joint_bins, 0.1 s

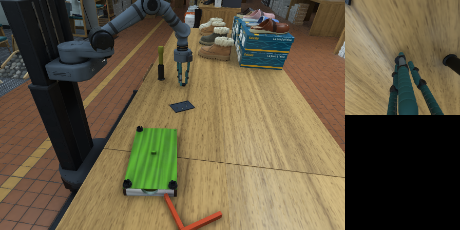R joints -1 -32 53 84 -19 50 96, 597 225 28, 5 -4 -100, -95 -30 -3, 35. Torso joints 704. Base. Camera 695 -981 610, -11 82 -57, 99 14 2

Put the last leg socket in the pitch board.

144 112 130 124 136 128 124 63 132 128 128 128
